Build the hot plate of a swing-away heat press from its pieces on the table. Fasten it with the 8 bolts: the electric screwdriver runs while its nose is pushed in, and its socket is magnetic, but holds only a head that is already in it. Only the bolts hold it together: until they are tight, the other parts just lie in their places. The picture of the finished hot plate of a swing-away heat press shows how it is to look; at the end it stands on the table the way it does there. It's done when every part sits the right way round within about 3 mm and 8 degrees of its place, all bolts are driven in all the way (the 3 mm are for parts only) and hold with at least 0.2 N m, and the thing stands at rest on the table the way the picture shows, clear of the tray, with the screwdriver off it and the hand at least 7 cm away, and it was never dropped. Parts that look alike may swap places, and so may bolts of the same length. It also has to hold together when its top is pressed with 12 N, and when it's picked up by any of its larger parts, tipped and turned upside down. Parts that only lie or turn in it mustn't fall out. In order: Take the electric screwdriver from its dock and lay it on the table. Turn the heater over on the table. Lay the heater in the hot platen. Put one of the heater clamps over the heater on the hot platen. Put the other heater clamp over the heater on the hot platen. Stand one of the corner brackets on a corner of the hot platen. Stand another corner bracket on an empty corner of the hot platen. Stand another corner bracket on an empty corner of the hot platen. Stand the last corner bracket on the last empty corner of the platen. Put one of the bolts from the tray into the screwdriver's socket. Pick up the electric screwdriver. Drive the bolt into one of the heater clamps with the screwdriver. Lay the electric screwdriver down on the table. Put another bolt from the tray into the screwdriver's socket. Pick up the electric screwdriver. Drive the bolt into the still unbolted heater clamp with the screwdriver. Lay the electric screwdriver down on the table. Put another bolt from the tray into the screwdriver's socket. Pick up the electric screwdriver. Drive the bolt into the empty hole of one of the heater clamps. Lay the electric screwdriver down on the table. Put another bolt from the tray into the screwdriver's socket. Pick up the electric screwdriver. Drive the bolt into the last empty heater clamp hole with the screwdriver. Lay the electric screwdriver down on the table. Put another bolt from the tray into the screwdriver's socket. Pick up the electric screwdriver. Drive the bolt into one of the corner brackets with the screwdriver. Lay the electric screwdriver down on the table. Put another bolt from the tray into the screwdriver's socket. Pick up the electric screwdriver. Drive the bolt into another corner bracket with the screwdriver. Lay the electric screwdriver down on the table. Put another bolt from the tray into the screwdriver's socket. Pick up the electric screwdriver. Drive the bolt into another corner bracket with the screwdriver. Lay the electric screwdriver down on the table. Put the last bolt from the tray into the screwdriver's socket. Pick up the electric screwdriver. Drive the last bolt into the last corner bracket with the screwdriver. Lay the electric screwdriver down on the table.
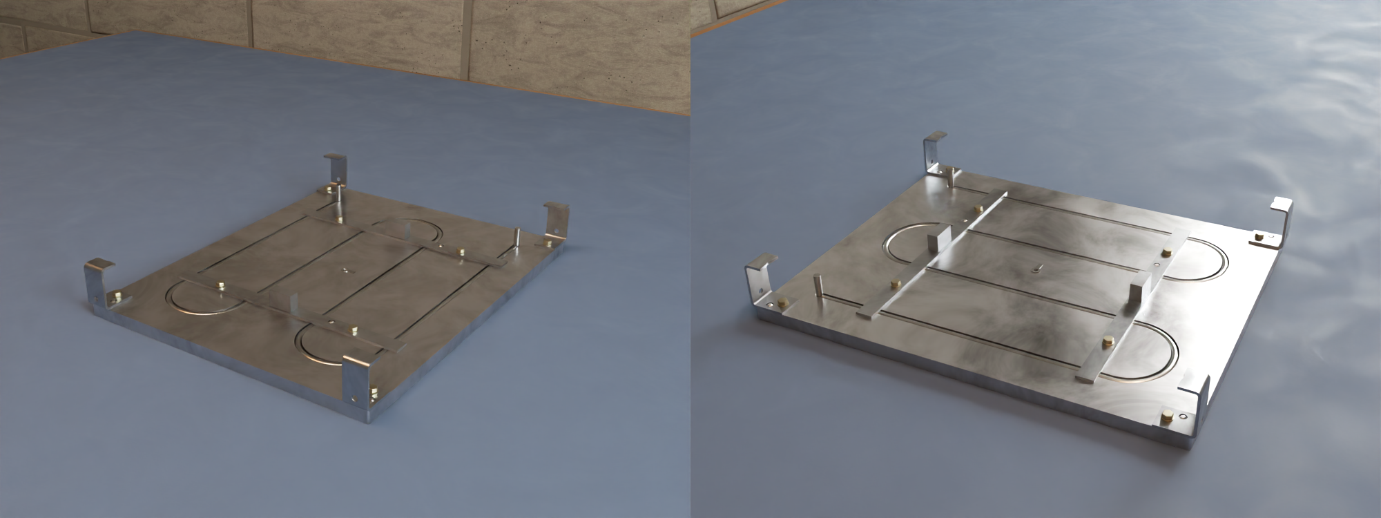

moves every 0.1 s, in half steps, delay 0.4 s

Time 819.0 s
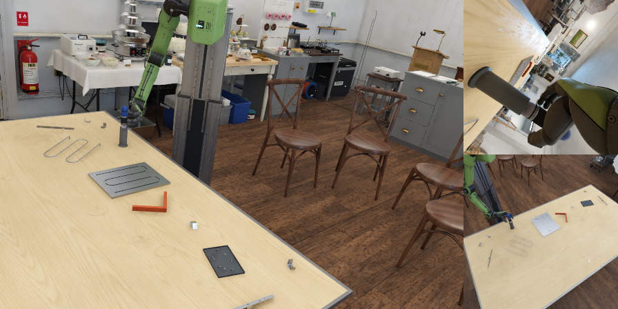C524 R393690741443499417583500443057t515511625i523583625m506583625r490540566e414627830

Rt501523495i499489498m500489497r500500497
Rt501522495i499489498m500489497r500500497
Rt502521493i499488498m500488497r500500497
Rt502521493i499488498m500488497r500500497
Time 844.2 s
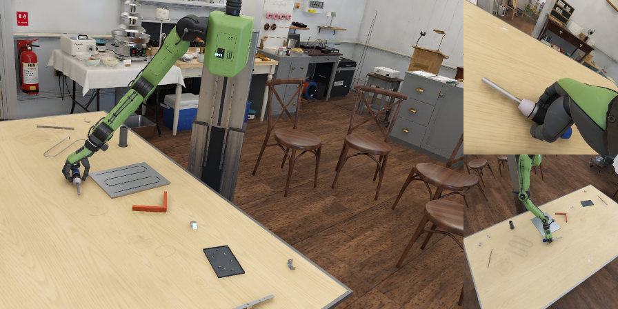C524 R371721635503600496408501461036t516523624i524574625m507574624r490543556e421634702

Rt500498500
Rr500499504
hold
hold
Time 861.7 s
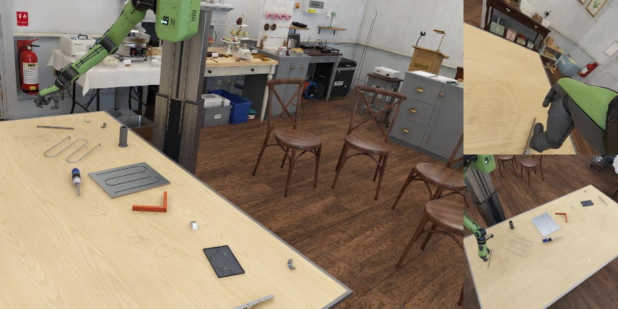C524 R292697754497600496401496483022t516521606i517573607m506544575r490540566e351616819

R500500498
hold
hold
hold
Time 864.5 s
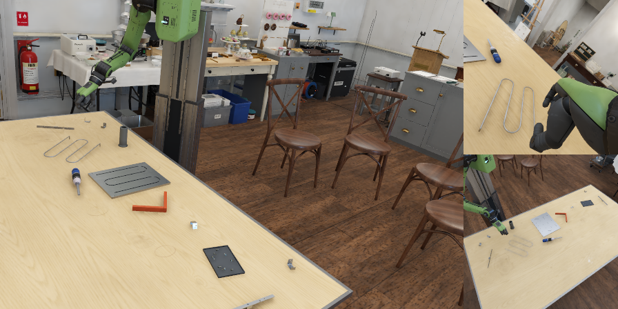C524 R346682736494600495446493416022t516521606i517573607m506544575r490540566e374624830

R502518500e502520498
R500534500e500538500
R500548500e498552500
R500556500e500558500
R500562500e500564500
R500562498e498570500
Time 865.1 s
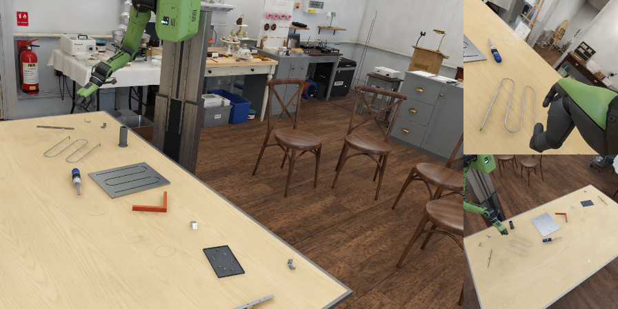C524 R347684736494600495445493416022t516521606i517573607m506544575r490540566e375625830

R502558498e496570501
R502550500e493566505
R500536502e491556507
R500520502e491540507
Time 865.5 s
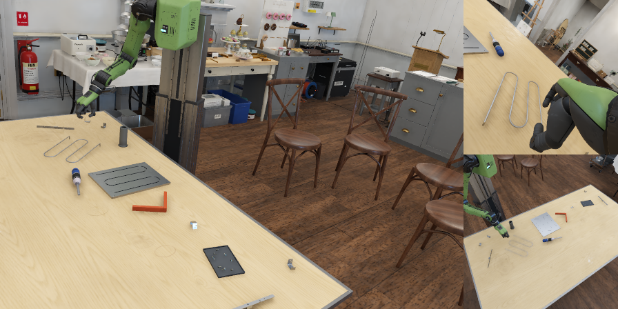C524 R347696736494600495445493416022t516521606i517573607m506544575r490540566e375636830

hold
hold
hold
hold
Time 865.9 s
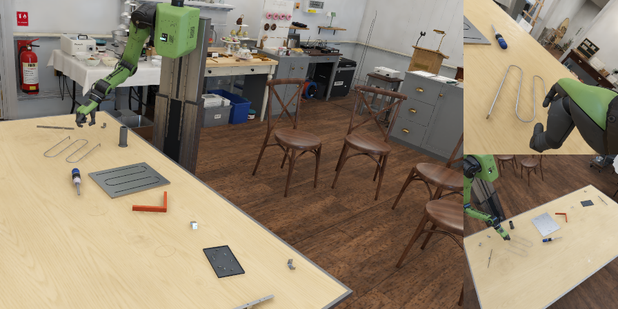C524 R347706736494600495446493416022t516521606i517573607m506544575r490540566e375646830

hold
hold
hold
hold
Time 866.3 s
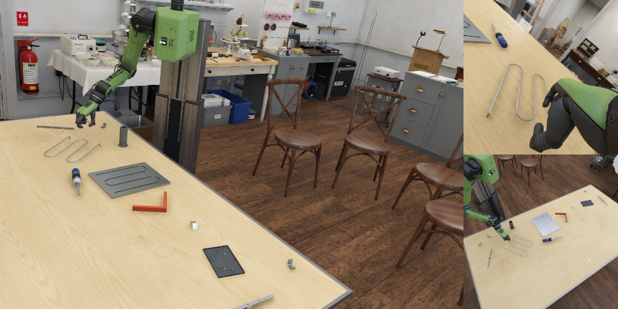C524 R347707736494600495445493416022t516521606i517573607m506544575r490540566e374648830

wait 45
Rt500501500i500499500
R500506498t501510500i501491500
R499516496t500503499i500497499m500500499r500500499
R497530493500500498500t501510497i502491497m500500497r500500497
R497540491t502515494i503486493
R499544494t502519493i503483492m500500497r500500497
R499542494500500498500t502515494i502487495m500500497r500500497
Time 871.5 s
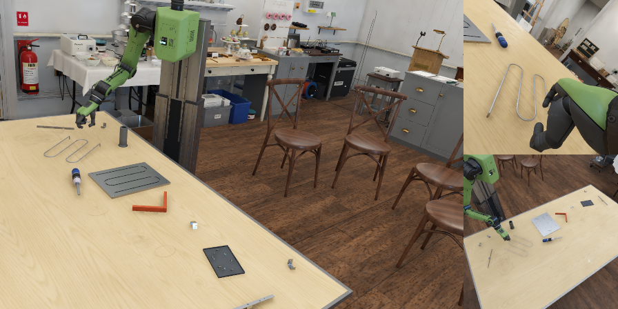C524 R347707736494600495445493416018t517524606i517570607m506544575r490540566e375649830

R500536498t501510497i501492499m500500497r500500497
R500528498t499490504i498508506m500499500r500500499
R500522500t499489504i498509505m500501503r500500505
R498516500
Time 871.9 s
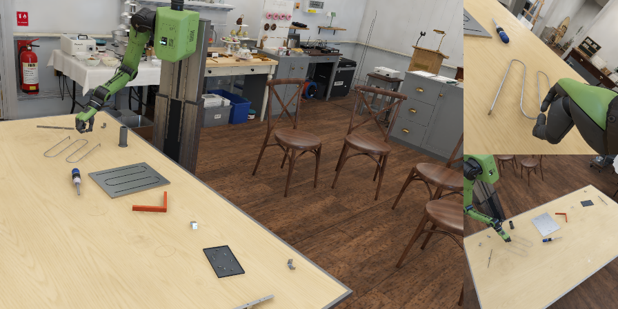C524 R346715734495600495445494416000t518540601i520555601m506544571r490540563e377651827

R500512500m500500502
Rm500500502
hold
Rm500500502
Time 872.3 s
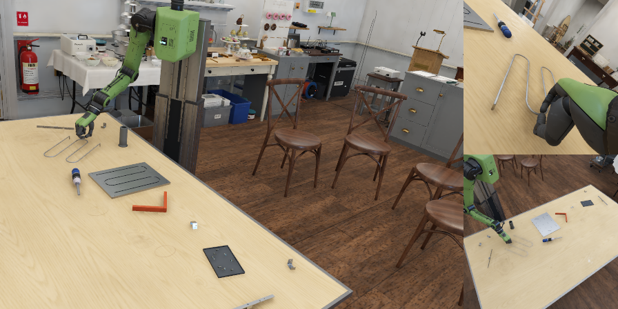C524 R346721734496600496445494416001t518536604i518559606m507543570r490540562e379652824

hold
hold
hold
hold
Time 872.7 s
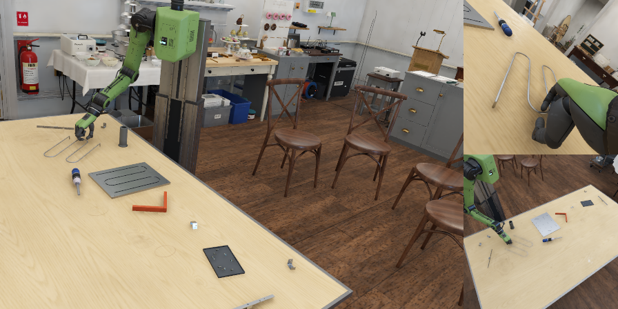C524 R346723734496600496445494416007t517531606i518563608m507544574r490540566e379653824

hold
hold
R500500500500500500500
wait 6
R500502500
R500508498
R501512496
R501512496
R501510496
hold
hold
hold
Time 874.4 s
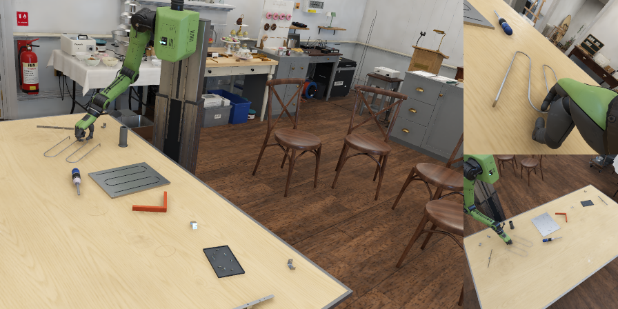C524 R346724734496600496446494416007t517531606i518563608m507544574r490540566e380653823

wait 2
Rt500505500i500495500
hold
Ri501495500
Ri501495500
Ri500495500
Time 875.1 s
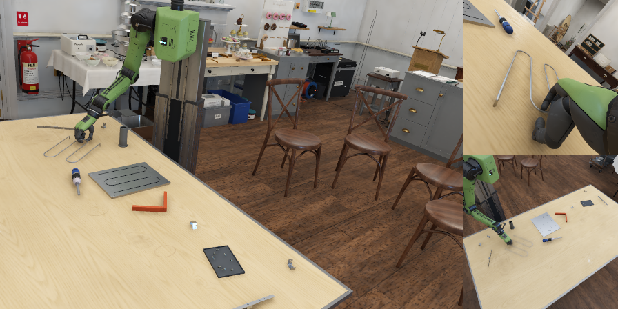C524 R346726733496600496446494416007t517531606i518563608m507544574r490540566e380653822

Rt500501500i500495500
Rt500502500i500496500
Rt500503500
Rt500504500
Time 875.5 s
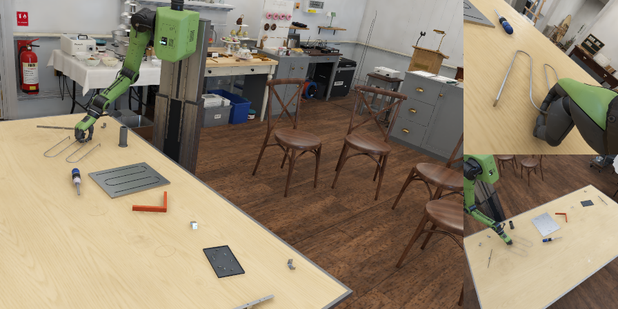C524 R346726733496600496446494416000t517536606i519557608m507544574r490540566e380653822

Rt500504500i500498499
Rt500504500
Rt501501499i501497498m500500499
Rt501504497i501494496m500500497r500500498
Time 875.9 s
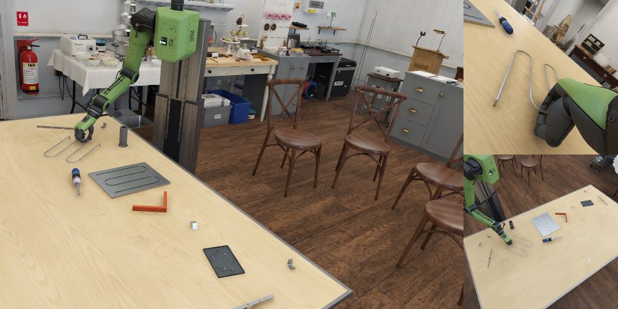C524 R346726733496600496446494416000t517538606i519553608m507544574r490540566e380653822

Rt501507495i502491494r500500497
Rt501509495i502490494m500500497
Rm500500497r500500497
Rm500500497r500500497
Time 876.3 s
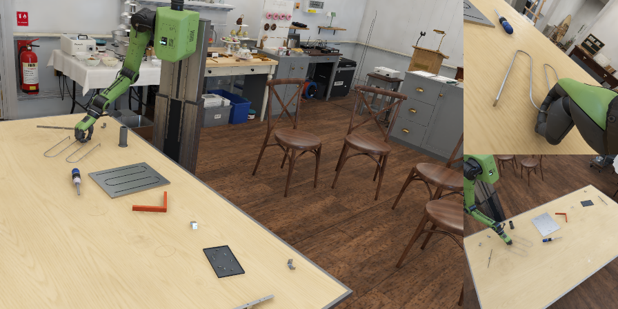C524 R346726733496600496446494416000t518541606i519552608m507544574r490540566e380653822

Rm500500497
Ri501492495m500500497r500501497
Rm500500497
Ri501493495m500500497r500501497
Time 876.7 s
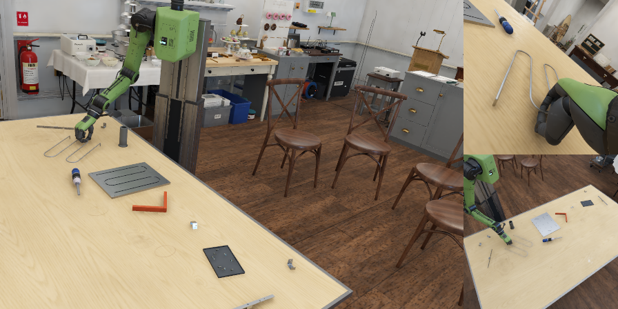C524 R346726733496600496446494416000t518541606i520550607m507544570r490540562e380653822

Rt501508496r500501498
Rm500501498
Rt501508495r500501499
hold
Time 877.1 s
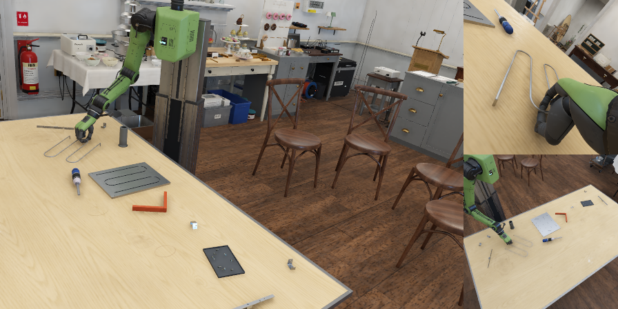C524 R346726733496600496446494416000t518541606i520550607m507544566r490541559e380653822

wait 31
R500498500
R502484500
R502466500
R502448500500500502500
R500434500
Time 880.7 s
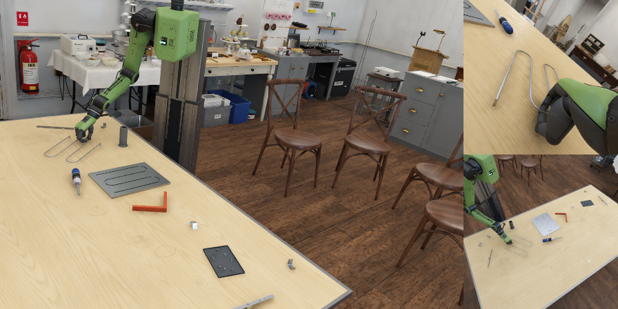C524 R346726733496600496446494416000t517541606i520550608m507545564r490543556e380653822

R500430502497500504500
R500430500
R502430500495500503500
R502426498495500503500
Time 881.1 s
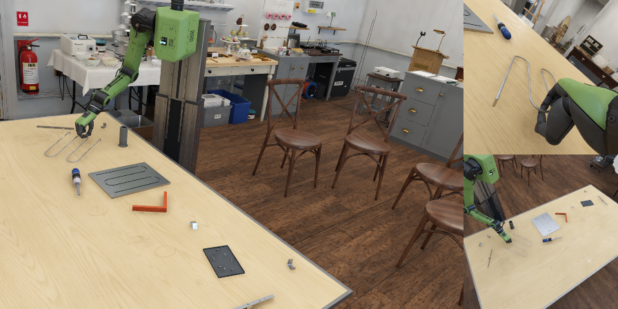C524 R346718733495600496446494416000t517541606i520550608m507545564r490543556e379652824

R500428498495500503500
R500428498495500503500
R502430498493500503500
R502430498493500503500
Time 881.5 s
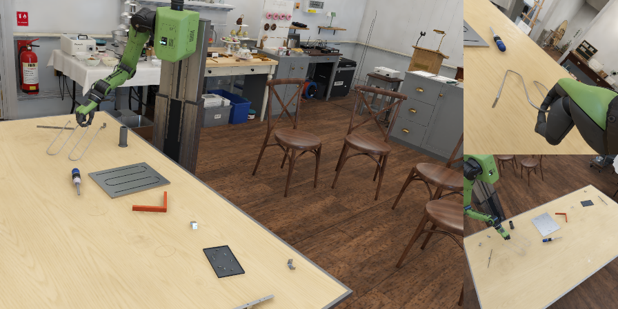C524 R346703733493600493446490417000t517541606i520550608m507545564r490543556e374649829

R501430494493500505500
R498434487493500505500
R493448468493500505500
R489464447493500505500
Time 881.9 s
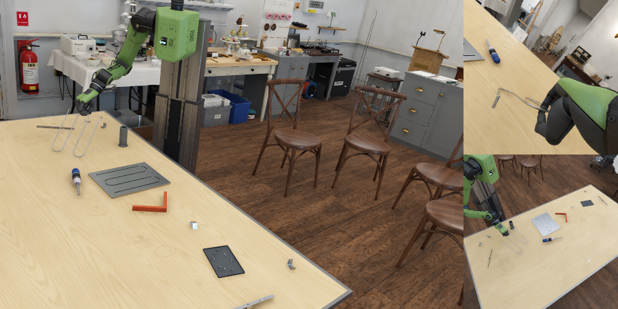C524 R346688733491599489446485417000t517541606i520550608m507545564r490543556e368645832

R487478435495500505500
R486486431497502504500
R485494433500502502500
R485498433
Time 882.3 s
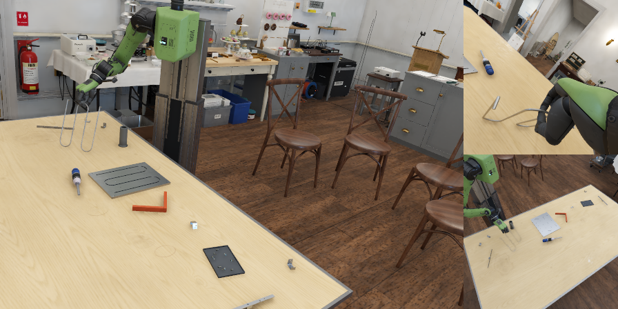C524 R345676728487598484446479418000t517541606i520550608m507545564r490543556e362643831

R483502432504500501500
R484508430506500499500
R486512431507500497500
R487518433507500495500
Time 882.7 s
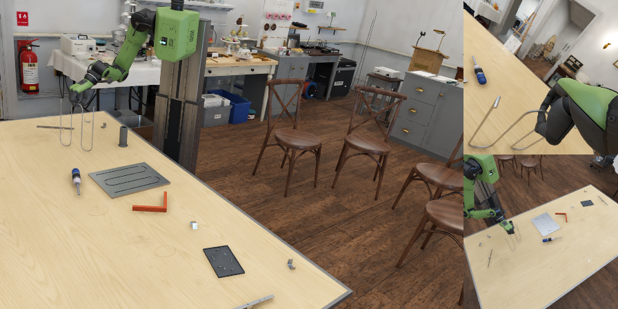C524 R342674714485597483446477419000t517541606i520550608m507545564r490543556e366651815

R487522435507500495500
R487526437507500495500
R487530437505500495500
R488534439505500495500
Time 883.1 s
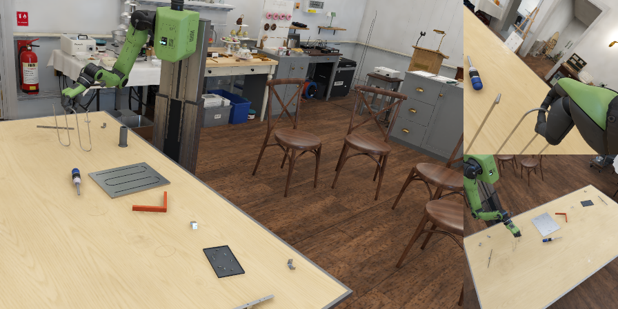C524 R339676700486598487445481418000t517541606i520550608m507545564r490543556e370654797

R487538443505498495500
R489544447503498494500
R493552460503498496500
R496560475503500496500
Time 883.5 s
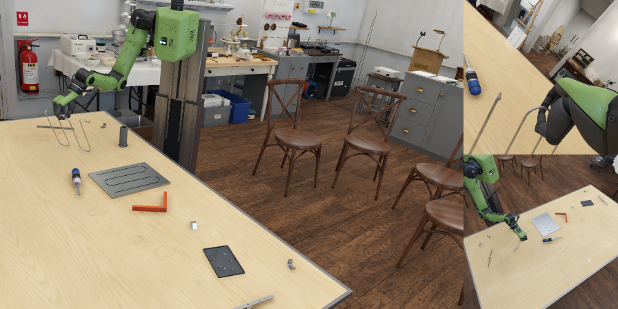C524 R336682687490599492445488417000t517541606i520550608m507545564r490543556e372653782

R498566489501500496500t502509494i502491494
R498572498
R500572502500498498500
R502572502m500500499r500501499
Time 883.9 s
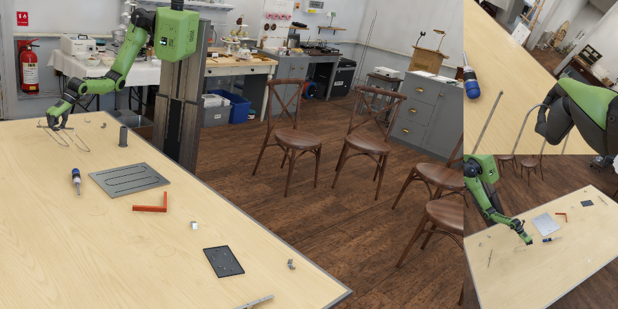C524 R334692677494600495446493416000t517541606i520550608m507545564r490543556e373650770

R502570500
R498566500
R496560501498500500500
R496552501
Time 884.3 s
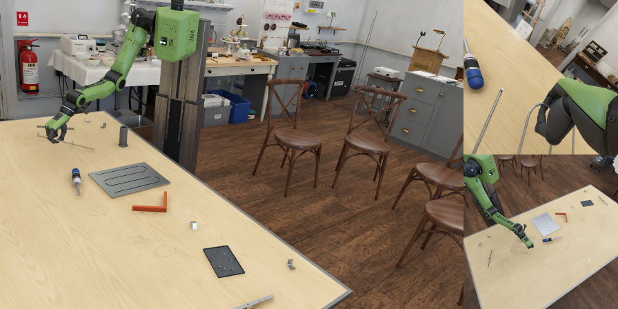C524 R334706676496600496446495416000t517541606i519550608m507545563r490543556e374650766

R498540502500500500500
R500528500
R502520500500498500500
R500514500
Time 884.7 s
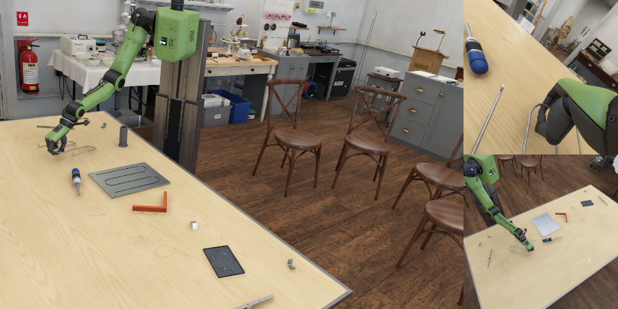C524 R334720676497600495446495416000t517541606i519550608m507545563r490543555e374648762

hold
hold
hold
hold
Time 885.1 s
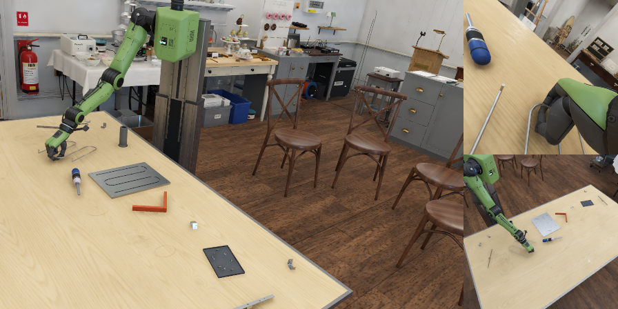C524 R334726676497600496447495415000t517541606i519550608m507545563r490543555e373645758

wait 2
Rt501507496i501494496m500500502r500499502
Rt501501498i500501498m499500504r500499505
Rt500497500i499506500m500497508r500497509
Rt500496500m500499506r500499507
Ri499505501m500500505r500499505
R502500500t500495501i499505501m500500504
Rm499500505
